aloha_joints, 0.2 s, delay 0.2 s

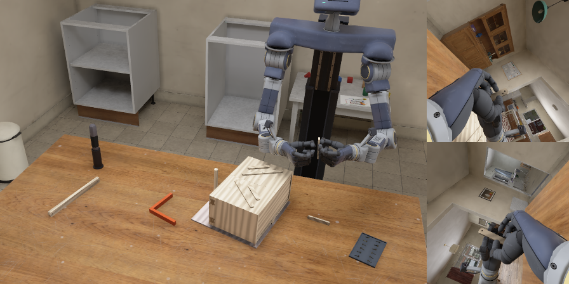R joints 9 25 -21 77 108 -41 14, 582 27 334, -4 94 33, 100 5 -4, 12, tips 17 28 106, 17 66 108, 6 43 74, -10 41 66, -21 39 59. L joints 34 31 -47 83 115 -36 16, 584 28 357, 1 -96 28, -100 -1 0, 4, tips 18 -33 106, 18 -59 108, 6 -45 63, -10 -43 56, -22 -42 51. Torso joints 603. Base. Camera 2016 47 1230, -81 -23 -53, -28 96 2
[0.589, 0.535, -0.822, 1.449, 2.006, -0.621, 0.283, 0.04, 0.018, -0.033, 0.106, 0.018, -0.059, 0.108, 0.006, -0.045, 0.063, -0.010, -0.043, 0.056, -0.022, -0.042, 0.051, 0.149, 0.438, -0.367, 1.346, 1.877, -0.711, 0.239, 0.12, 0.017, 0.028, 0.106, 0.017, 0.066, 0.108, 0.006, 0.043, 0.074, -0.010, 0.041, 0.066, -0.021, 0.039, 0.059, 0.603, 0.000, 0.000, 0.000]

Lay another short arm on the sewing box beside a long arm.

[0.589, 0.535, -0.822, 1.449, 2.006, -0.621, 0.283, 0.00, 0.019, -0.041, 0.102, 0.020, -0.050, 0.103, 0.006, -0.044, 0.063, -0.010, -0.043, 0.056, -0.021, -0.042, 0.051, 0.143, 0.448, -0.405, 1.341, 1.894, -0.669, 0.231, 0.12, 0.017, 0.027, 0.106, 0.017, 0.066, 0.108, 0.006, 0.043, 0.074, -0.010, 0.041, 0.066, -0.021, 0.039, 0.059, 0.603, 0.000, 0.000, 0.000]
